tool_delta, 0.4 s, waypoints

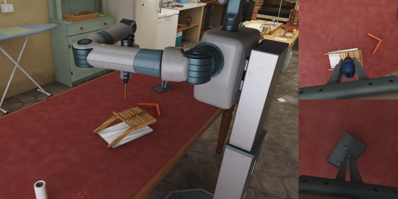R 164 803 1784, -11 97 -22, 88 -1 -47, 12. L -91 539 1300, -1 100 1, 77 0 64, 36. Camera 1594, 3 46 89, 100 -6 0

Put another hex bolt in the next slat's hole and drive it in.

R501500502500500500500 L499500499500500500464
